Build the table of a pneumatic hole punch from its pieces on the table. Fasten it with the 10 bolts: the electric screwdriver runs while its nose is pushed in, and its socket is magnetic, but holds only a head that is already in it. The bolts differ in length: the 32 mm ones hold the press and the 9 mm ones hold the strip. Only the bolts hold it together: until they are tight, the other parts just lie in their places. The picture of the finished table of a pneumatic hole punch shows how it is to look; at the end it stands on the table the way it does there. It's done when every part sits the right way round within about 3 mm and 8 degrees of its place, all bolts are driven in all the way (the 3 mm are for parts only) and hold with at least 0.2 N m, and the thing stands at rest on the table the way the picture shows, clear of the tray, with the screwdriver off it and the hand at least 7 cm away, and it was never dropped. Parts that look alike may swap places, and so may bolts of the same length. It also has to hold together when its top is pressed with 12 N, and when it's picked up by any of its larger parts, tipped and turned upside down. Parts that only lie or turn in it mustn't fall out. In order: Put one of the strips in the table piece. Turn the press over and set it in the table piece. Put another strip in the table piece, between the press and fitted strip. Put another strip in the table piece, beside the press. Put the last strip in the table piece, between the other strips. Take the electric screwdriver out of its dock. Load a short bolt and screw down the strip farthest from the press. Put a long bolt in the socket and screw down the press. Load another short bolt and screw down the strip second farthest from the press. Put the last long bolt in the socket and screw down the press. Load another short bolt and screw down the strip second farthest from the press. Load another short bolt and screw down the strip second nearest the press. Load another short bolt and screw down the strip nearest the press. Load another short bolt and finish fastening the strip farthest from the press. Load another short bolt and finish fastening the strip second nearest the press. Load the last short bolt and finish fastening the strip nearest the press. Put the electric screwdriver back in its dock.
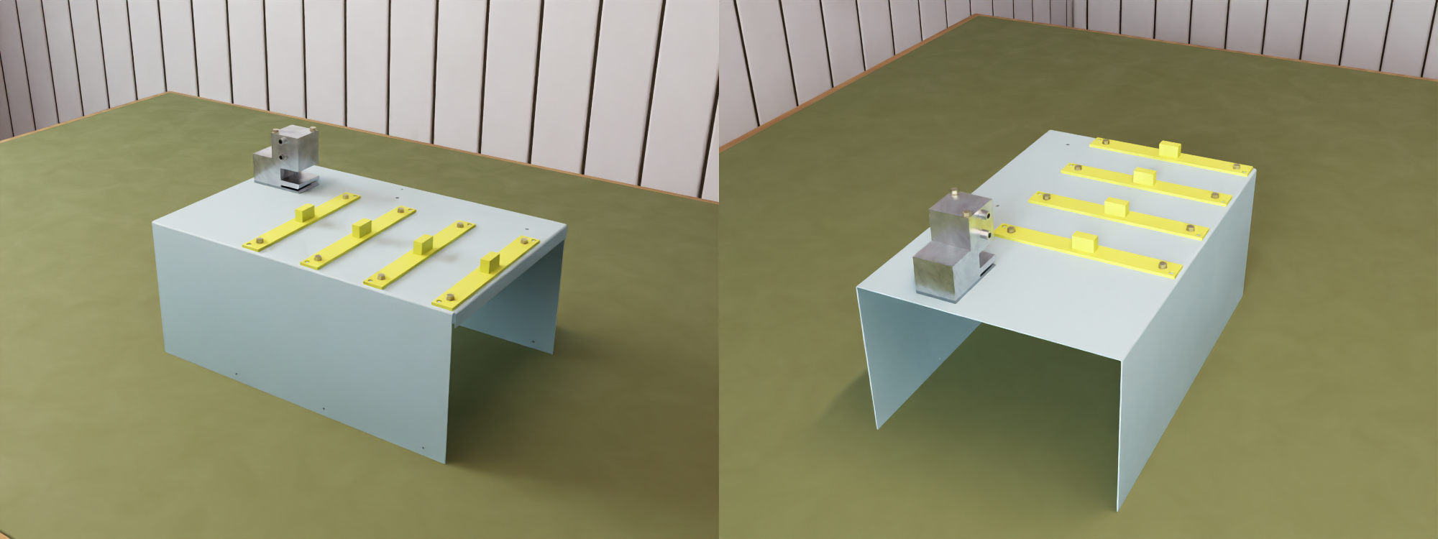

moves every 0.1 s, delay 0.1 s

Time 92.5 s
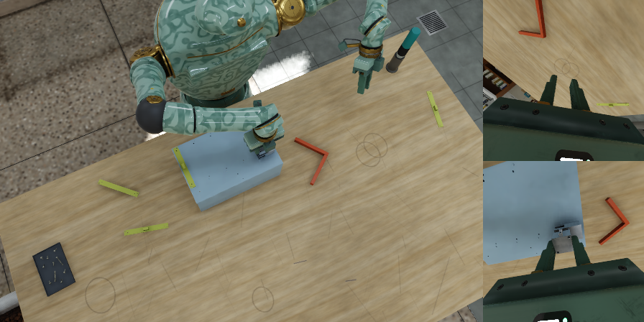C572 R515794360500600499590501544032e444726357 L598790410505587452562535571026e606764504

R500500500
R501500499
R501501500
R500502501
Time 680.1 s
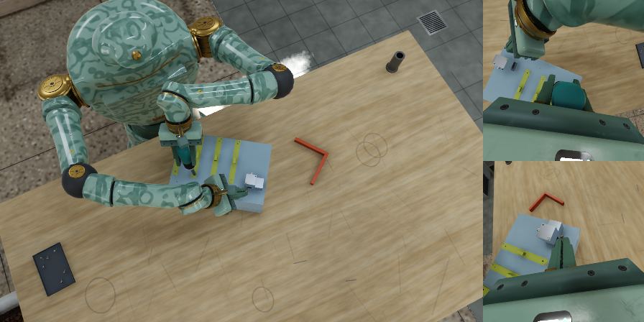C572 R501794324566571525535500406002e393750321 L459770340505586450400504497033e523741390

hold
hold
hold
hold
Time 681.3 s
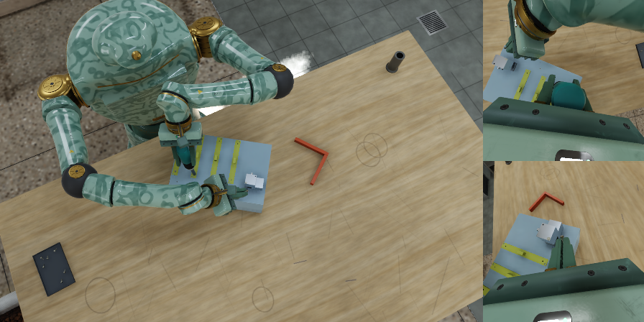C572 R501794324566571525535500406002e393750321 L459770339505586450400504497033e523741389

R492497498496496500500
R482501496492491500500e486495495
R471504492488487500500
R464507489485484500500
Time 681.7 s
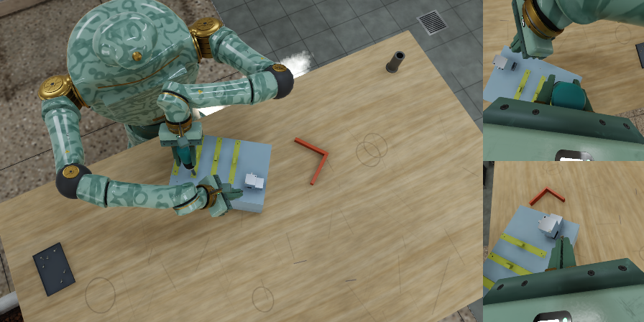C572 R495794323564572525543492410002e390748320 L459771339505586450400504497033e523741389

R460507487483481500500
R458510486482480501500
R458511486482480501500 L499502500
R458511486482479501500 L499501500
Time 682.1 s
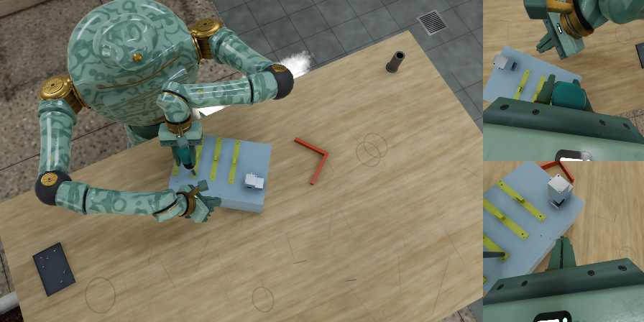C572 R478797317558578522565471430002e377749316 L459770339505586450400504497033e523741389

R458512486483478501500
R458512485484478501500 L499501501
R456512485484478501500 L499501501
R455511486484477502500e468506501
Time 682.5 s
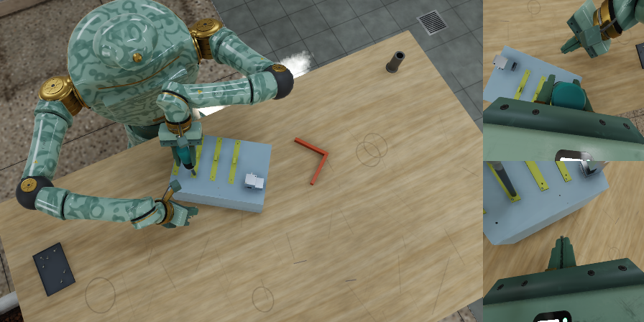C572 R460802310551584518583458463002e363753314 L459770339505586449400504497033e523741389

R454510486485477502500 L499502500
R453510485486477502500
R454511486487476502500
R456511487487476503500 L499500501
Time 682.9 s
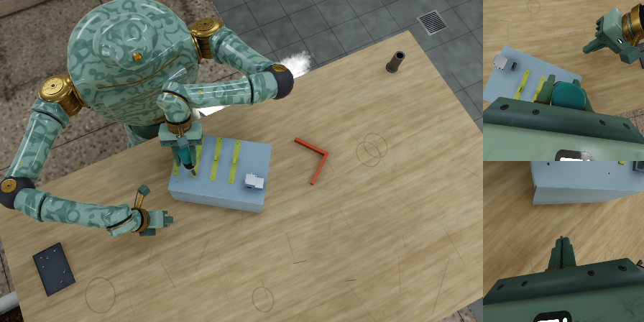C572 R441806304544588515589455503002e348757315 L459771339505586450400504497033e523741389

R457512487487476503500
R457513487487476503500
R457513487488476503500
R457512487489475503500
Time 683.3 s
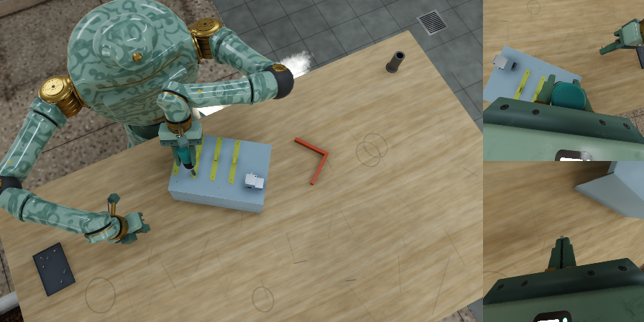C572 R422812299536593512583462542002e336761318 L459770340505586449400504497033e523741389

R457512487490475504500e478505510 L499502500
R457512486490475504500 L499501500
R457512486490475504500
R458513487491475504500
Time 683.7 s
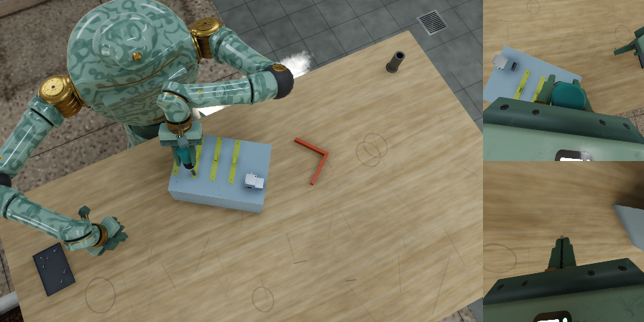C572 R404817293528596509561475575002e326764322 L459770339505586450400504498033e523741389

R459512487492475504500
R459510486492474504500
R458510487493474504500
R456511488493475504500
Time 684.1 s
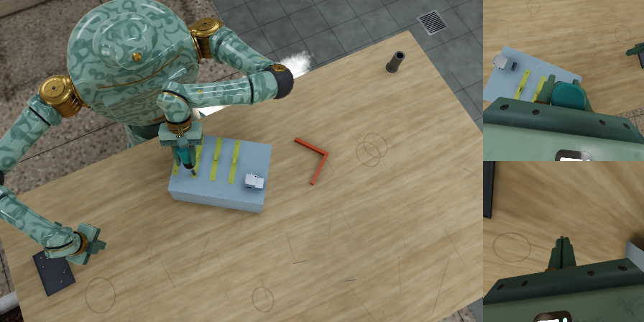C572 R386822287520598507529488595002e318767327 L459770339505586450400504497033e523741389

R455511488494474505500 L499502500
R456511488494474505500 L499501501
R457510487495474505500
R456511486495474506500
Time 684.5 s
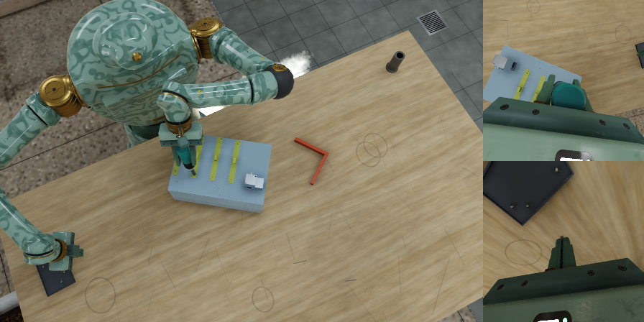C572 R366827282511599504491497600002e312769332 L459770340505586450400504497033e523741389

R460512486496476505500e493500507 L499501500
R464514489497479505500
R473515492497484504500
R483516496498489502500 L499502500
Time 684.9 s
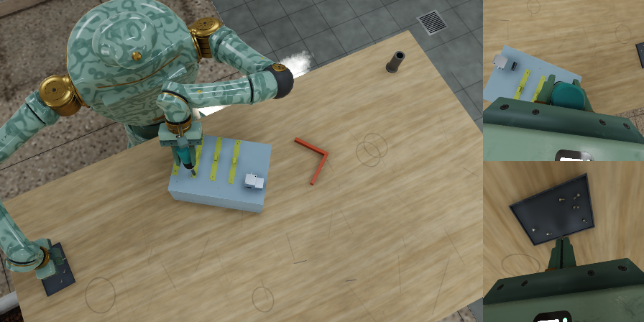C572 R349834276502600501456500590002e308771336 L459770340505587450400504498033e523741389

R492513498499494501500 L499501500
R497509499
R500505500
hold
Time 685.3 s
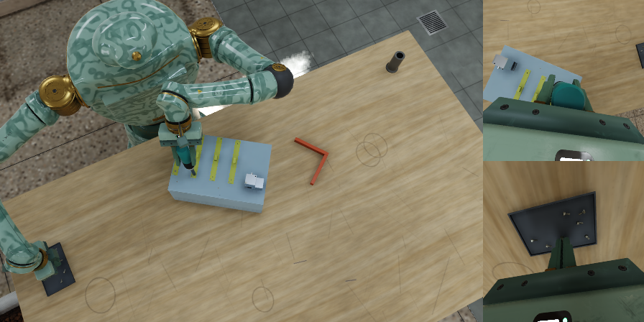C572 R346838276501600500451501587002e308772336 L459770340505586450400504497033e523741389

hold
R500500500
hold
hold
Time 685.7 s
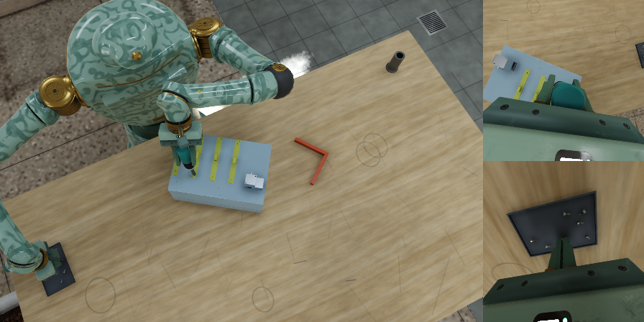C572 R346838276501600500451501587002e308772336 L459770340504587450400504497033e523741390

hold
hold
hold
hold
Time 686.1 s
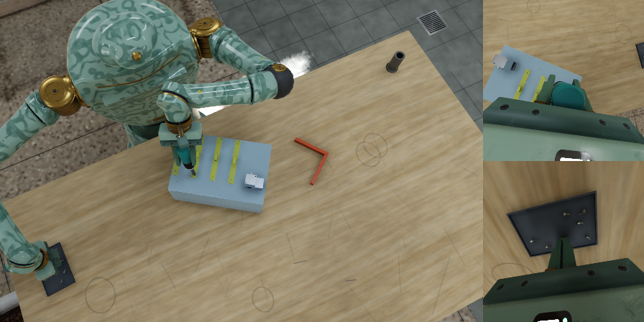C572 R346838276501600500451501587002e308772336 L459770340505586450400504497033e523741389

hold
hold
hold
hold
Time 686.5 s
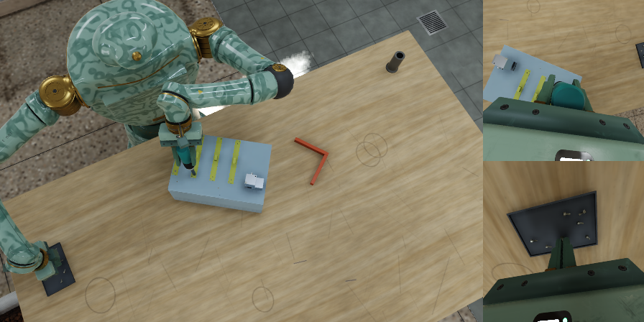C572 R346838276502600500451501587002e308772336 L459770340505586450400504497033e523741389

hold
hold
hold
hold
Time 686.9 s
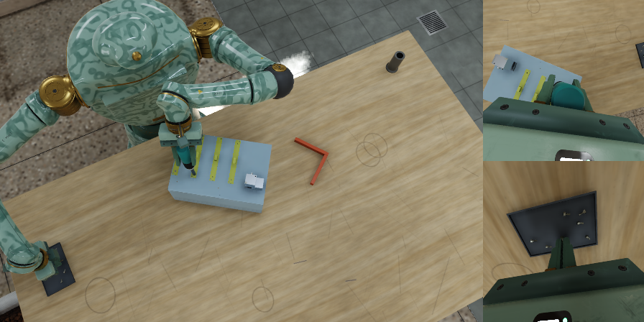C572 R346838276502600500451501587002e308772336 L459770340505586450400504497033e523741390

hold
hold
hold
hold
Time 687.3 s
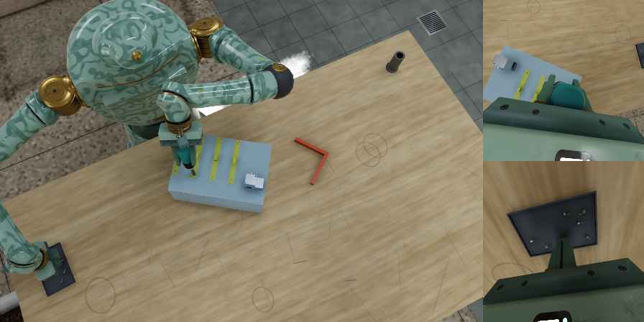C572 R346838276502600500451501587002e308772336 L459770340505586450400504498033e523741389

hold
hold
hold
hold
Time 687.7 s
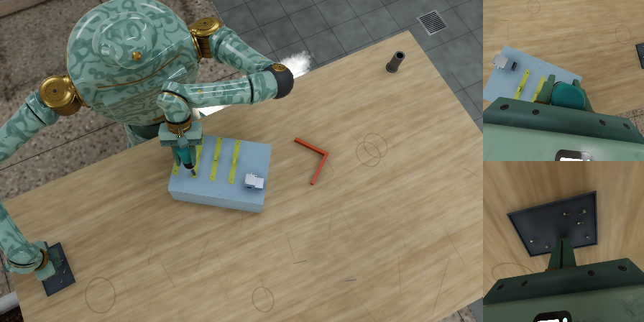C572 R346838276502600500451501587002e308772336 L459770340505586450400504497033e523741389

L499502500
L499501500
hold
hold
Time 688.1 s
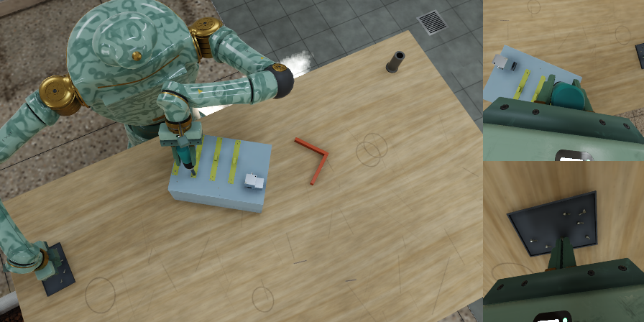C572 R346838276502600500451501587002e308772336 L459770340505586450400504497033e523741390

hold
hold
hold
hold
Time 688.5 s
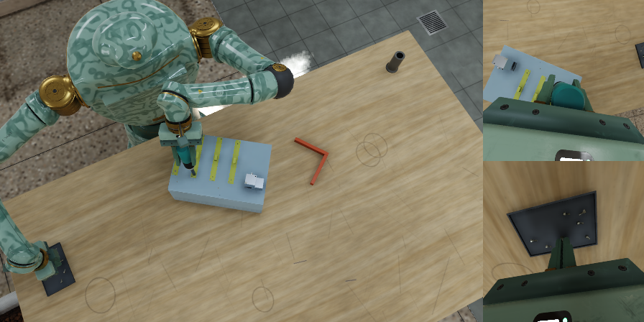C572 R346838276502600500451501587002e308772336 L459770340505586450400504497033e523741390

hold
hold
hold
hold
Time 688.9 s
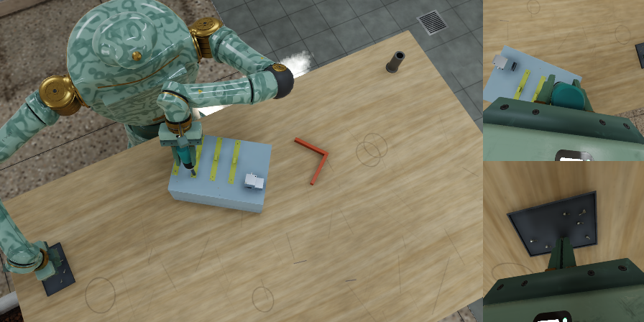C572 R346838276501600500451501587002e308772336 L459770340504586450400504498033e523741390

hold
hold
hold
hold
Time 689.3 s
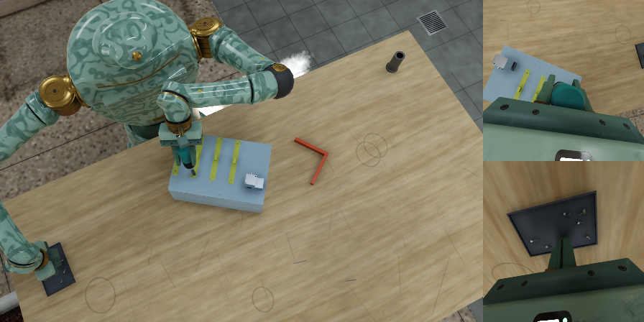C572 R346838276501600500451501587002e308772336 L459770340505586450400504497033e523741390

hold
hold
hold
L499502500
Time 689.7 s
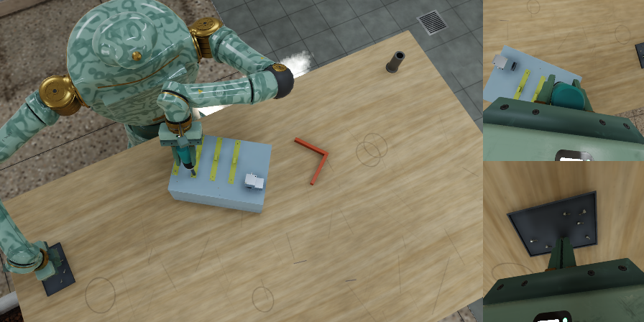C572 R346838276501600500451501587002e308772336 L459770340504586450400504497033e523741390

hold
L499501500
hold
hold
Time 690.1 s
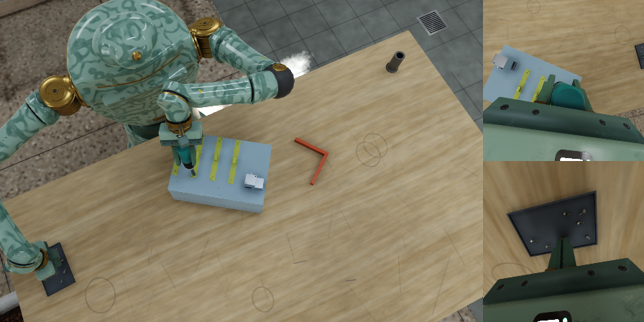C572 R346838276501600500451501587002e308772336 L459770340504586449400503497033e523741390

hold
hold
hold
hold
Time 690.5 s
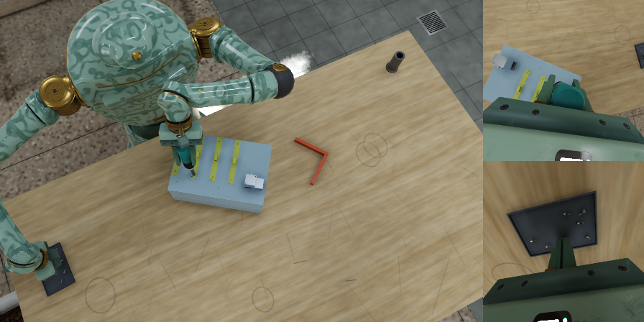C572 R346838276501600500451501587002e308772336 L459770340504586450400503497033e523741390

hold
hold
hold
hold
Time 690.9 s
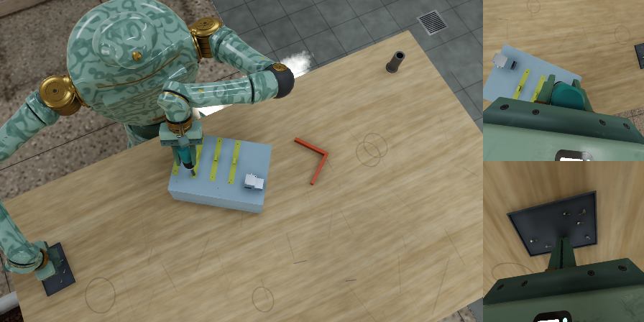C572 R346838276501600500451501587002e308772336 L459770340504586450400503497033e523741390

hold
hold
hold
R500501500 L498503499
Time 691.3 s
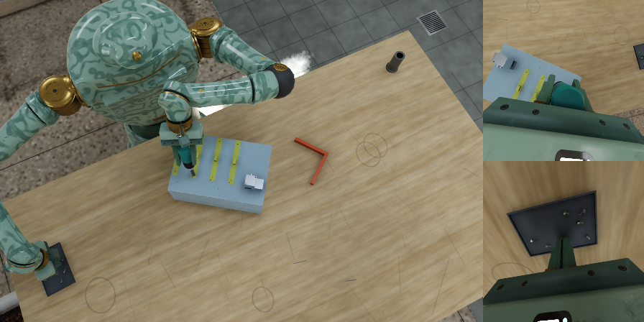C572 R347838276501600500451501587002e308772336 L459770340503586449400501496033e524742390

R500502500 L498502500
R499504500
R498505500
R498505500
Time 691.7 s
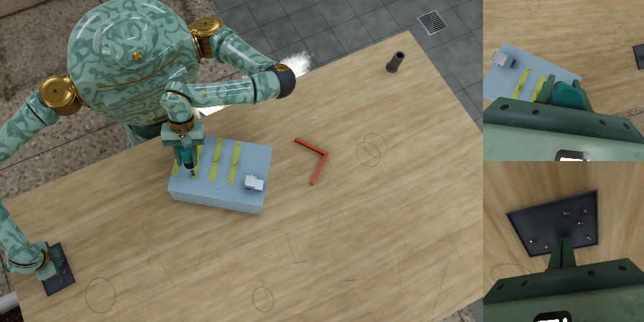C572 R347840276501600500451501587002e308772336 L460770339502587450400500496033e524742390

R499505500
R499504501
R499504501
hold
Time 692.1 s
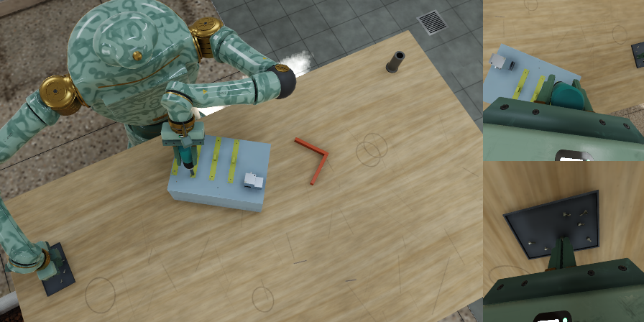C572 R347841276501600500452501587002e308773336 L459770340501587450400499497033e524743390

hold
hold
hold
hold
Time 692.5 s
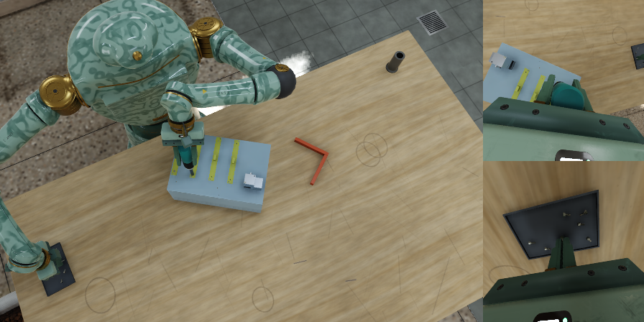C572 R347841276501600500452501587002e308773336 L459770340501586450400499497033e524742390

hold
hold
hold
hold
